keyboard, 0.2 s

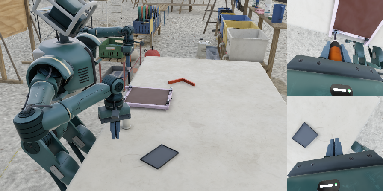R -103 585 937, 1 100 0, -93 1 -37, 3. L -89 555 1722, 0 100 0, -15 0 -99, 30. Base. Camera 738, 0 41 91, 100 -1 0

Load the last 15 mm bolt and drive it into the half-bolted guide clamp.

R> z3 L> d1 f1 w1 x30
